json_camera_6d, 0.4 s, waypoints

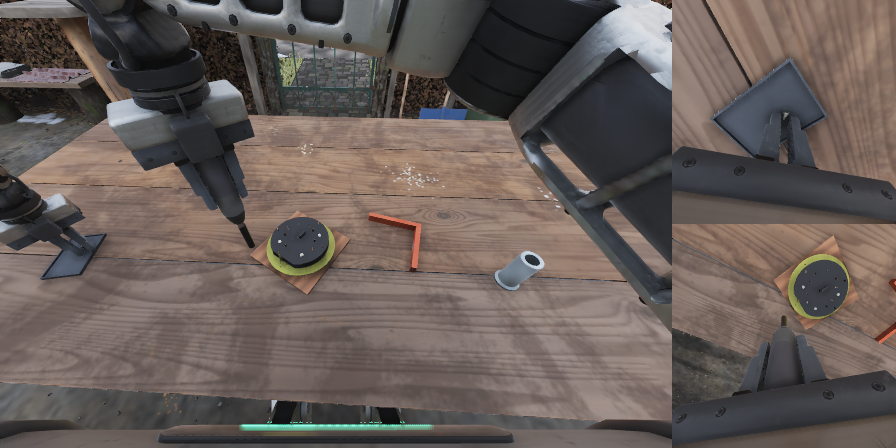R -150 -42 303, 0 64 76, 81 -45 37, 31. L -594 55 523, 0 64 77, 64 -59 49, 10. Base. Head 0 50. Camera 452, 0 -64 -77
{"right": {"position": [-0.150, -0.042, 0.303], "rotation": [-0.581, -0.621, 0.527, 0.814, -0.446, 0.372], "gripper": 0.031}, "left": {"position": [-0.594, 0.055, 0.523], "rotation": [-0.768, -0.492, 0.411, 0.641, -0.590, 0.491], "gripper": 0.010}, "base": [0.000, 0.000, 0.000], "head": [0.000, 0.874]}

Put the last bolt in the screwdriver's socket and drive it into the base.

{"right": {"position": [-0.150, -0.042, 0.302], "rotation": [-0.581, -0.621, 0.527, 0.814, -0.447, 0.372], "gripper": 0.021}, "left": {"position": [-0.594, 0.057, 0.526], "rotation": [-0.768, -0.494, 0.409, 0.641, -0.591, 0.490], "gripper": 0.007}, "base": [0.000, 0.000, 0.000], "head": [-0.001, 0.872]}
